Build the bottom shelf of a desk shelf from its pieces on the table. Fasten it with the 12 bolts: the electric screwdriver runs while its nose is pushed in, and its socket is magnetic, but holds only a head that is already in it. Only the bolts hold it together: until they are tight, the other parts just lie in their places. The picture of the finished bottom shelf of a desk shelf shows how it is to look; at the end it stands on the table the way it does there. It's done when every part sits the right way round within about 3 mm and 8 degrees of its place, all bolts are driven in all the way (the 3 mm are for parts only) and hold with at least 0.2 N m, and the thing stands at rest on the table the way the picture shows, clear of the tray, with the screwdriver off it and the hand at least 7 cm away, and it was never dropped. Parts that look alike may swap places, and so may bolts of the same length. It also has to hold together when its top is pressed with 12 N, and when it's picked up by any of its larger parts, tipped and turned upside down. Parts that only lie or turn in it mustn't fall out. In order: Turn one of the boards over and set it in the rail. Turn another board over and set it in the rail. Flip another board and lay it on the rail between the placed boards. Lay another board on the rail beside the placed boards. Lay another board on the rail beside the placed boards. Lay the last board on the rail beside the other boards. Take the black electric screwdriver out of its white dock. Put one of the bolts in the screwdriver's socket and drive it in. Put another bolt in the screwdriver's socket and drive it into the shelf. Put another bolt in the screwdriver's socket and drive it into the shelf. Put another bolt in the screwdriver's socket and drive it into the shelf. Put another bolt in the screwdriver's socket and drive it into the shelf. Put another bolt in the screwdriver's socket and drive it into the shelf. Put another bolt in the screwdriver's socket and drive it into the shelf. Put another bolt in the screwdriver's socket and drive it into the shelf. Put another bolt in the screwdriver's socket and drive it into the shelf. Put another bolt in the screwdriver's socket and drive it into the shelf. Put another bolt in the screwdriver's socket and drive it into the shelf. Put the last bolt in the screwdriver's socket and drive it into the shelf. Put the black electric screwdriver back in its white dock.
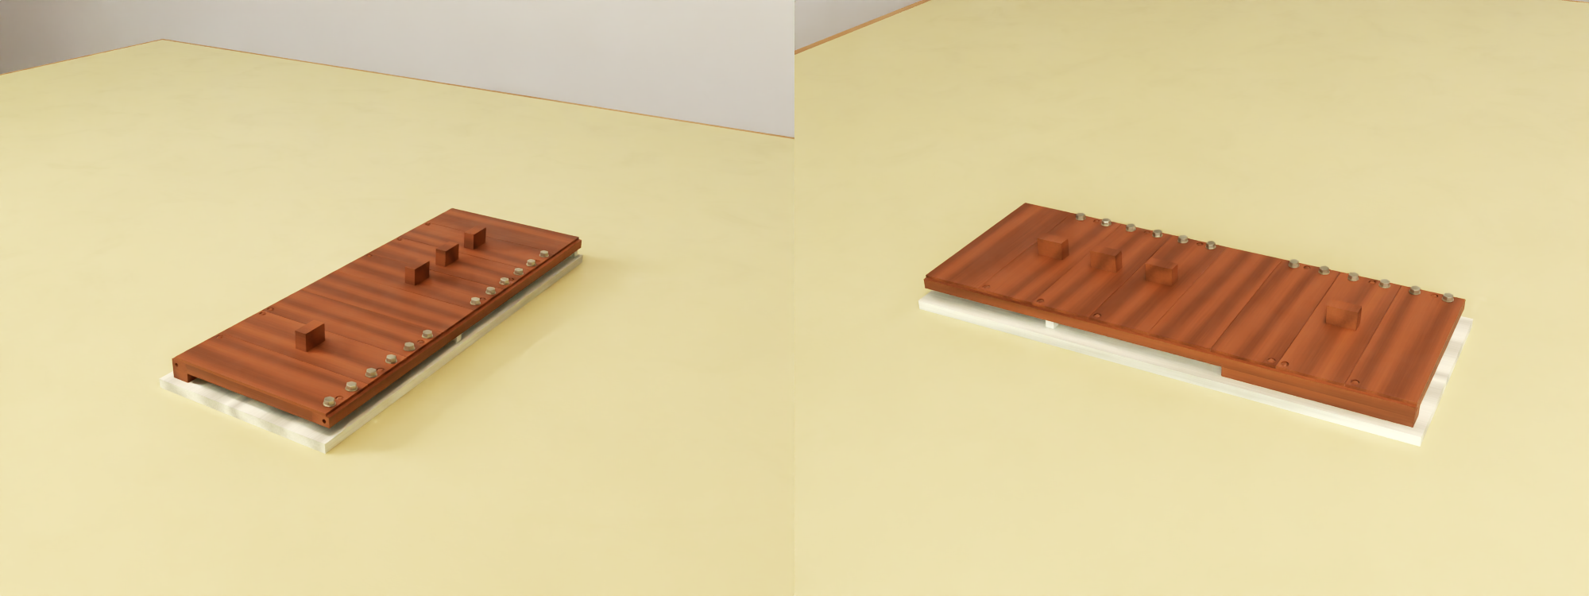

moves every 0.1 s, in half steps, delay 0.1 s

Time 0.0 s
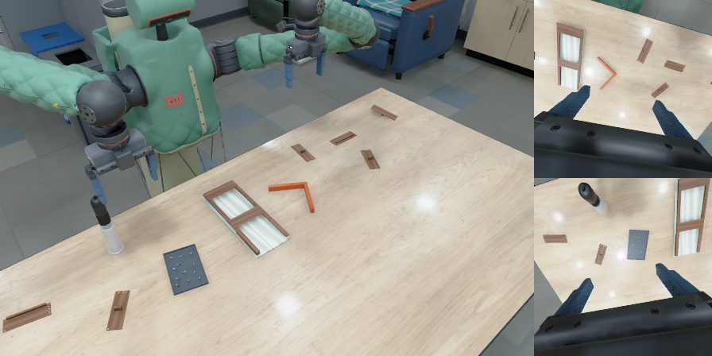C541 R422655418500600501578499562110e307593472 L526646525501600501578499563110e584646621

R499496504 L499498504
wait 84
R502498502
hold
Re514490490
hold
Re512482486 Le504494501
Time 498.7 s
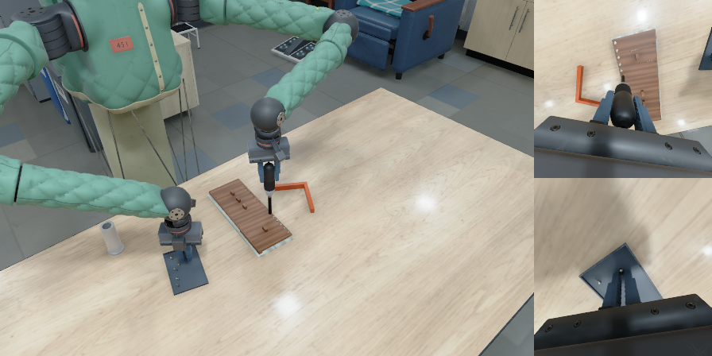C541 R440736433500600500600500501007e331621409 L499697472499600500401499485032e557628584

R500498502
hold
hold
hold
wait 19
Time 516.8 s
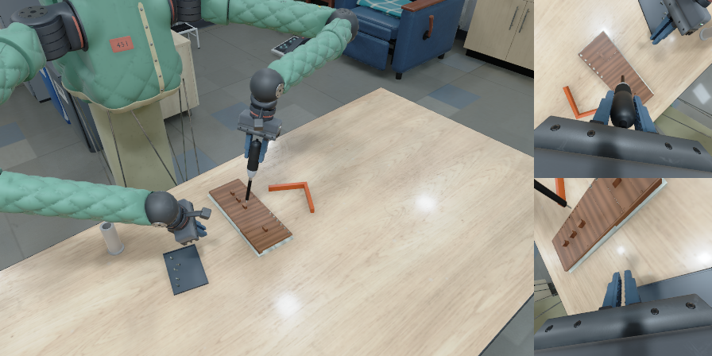C541 R450725447530586541519537409008e318627410 L488683479482597486405487528032e559631598

R462498482499536546500 L503514521521448483500
R462498482497536546500e545464495 L505520519516458486500
R460498482495536548500 L507526519509474491500e496510485
R463498480491538547500 L508528515505488495500
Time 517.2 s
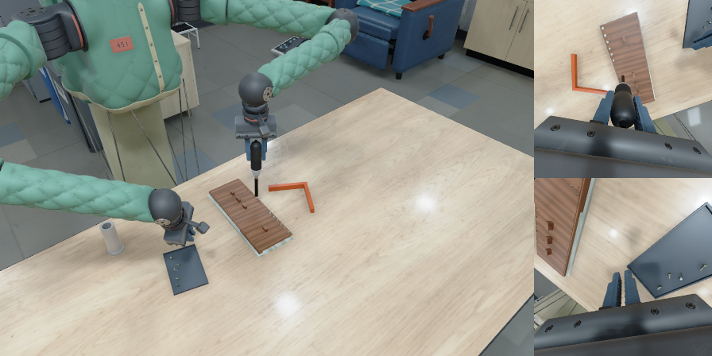C541 R442726443509593536481537409008e324618409 L490687483497600497400497491032e558630592

R464494482489538545500 L503520507500496498500
R460504482487538545500 L497518506
R460506482483536542500 L500502502
R462510482484530536500
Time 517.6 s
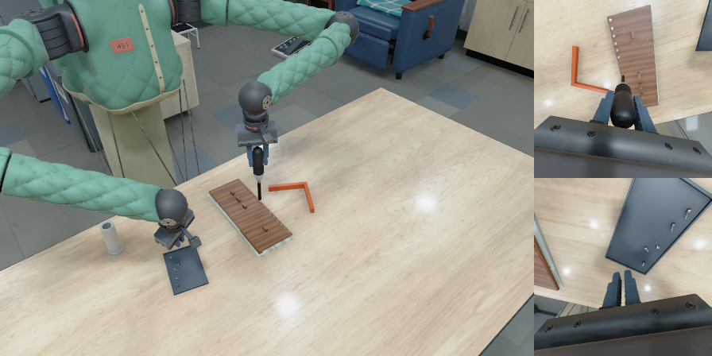C541 R433726438487595530446519418008e331610409 L491693484499600499401499485032e558632592

R468516483490520525500
R477522488494512513500
R488522496
R496514501
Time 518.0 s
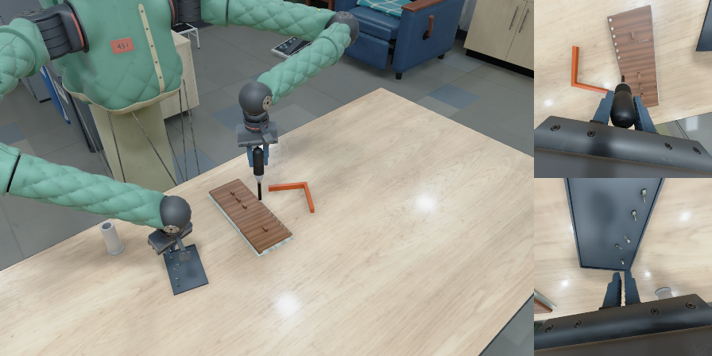C541 R427730435473593526430500428008e336609409 L491693484499600499401499485032e558632592

hold
R500498502
hold
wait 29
L498500502
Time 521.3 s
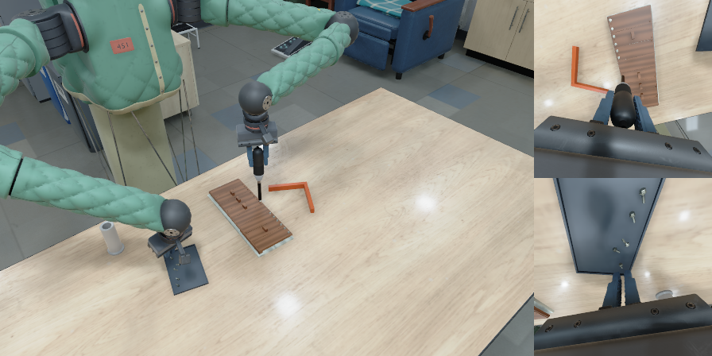C541 R426732435473593525430499428008e337610409 L491693484499600499401499485032e558632592

L498502502
L500502502
L500502502
L499502504
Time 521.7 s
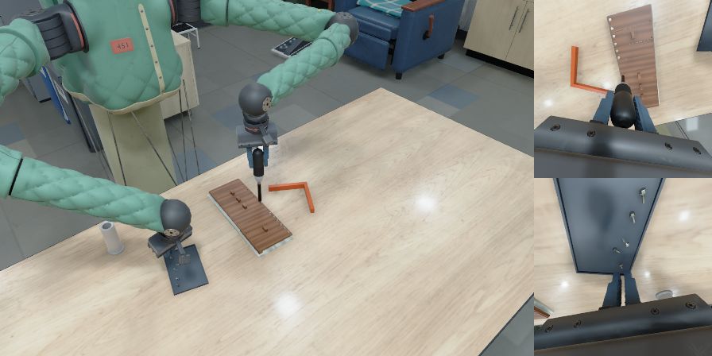C541 R426732435473593525430499428008e337610409 L491694484499600499401499485032e558632592

L499500504
L500498502
hold
L498496502
hold
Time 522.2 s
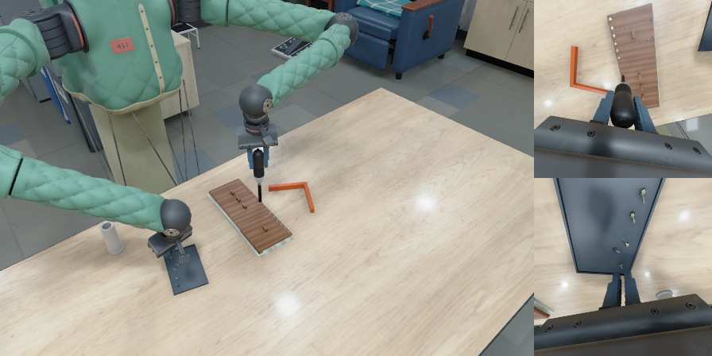C541 R426732435473593525430499428008e337610409 L491695484499600499401499485032e558633592

hold
L500498502
L500500502
L499500504
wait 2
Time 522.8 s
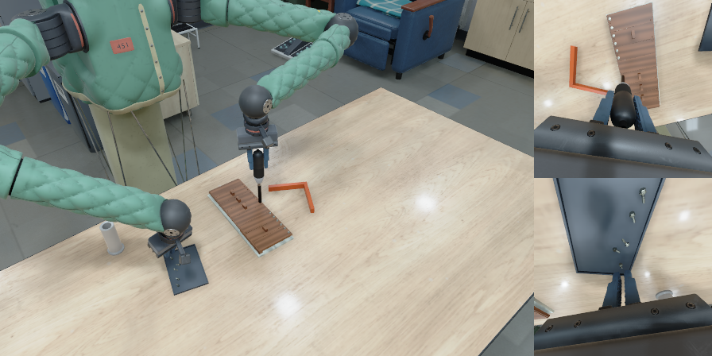C541 R426732435473593525430499428008e337610409 L491695485499600499401499485032e558633592

L498498502
hold
hold
hold
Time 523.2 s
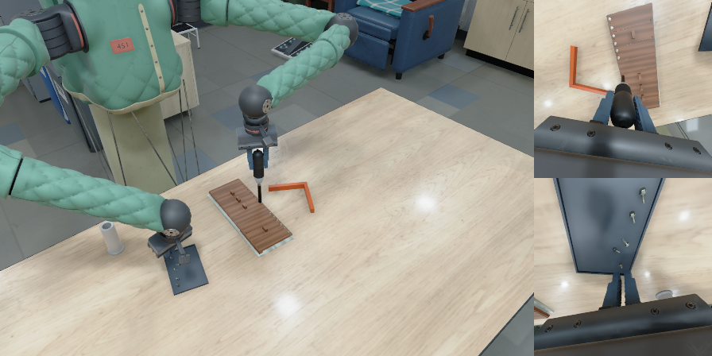C541 R426732435473593525430499428008e337610409 L491695485499600499401499485032e558633592

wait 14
R499500504500508500500
R501504504500518500500 L500502502
R500506502500514500500 L500504502
R500504502 L500506502
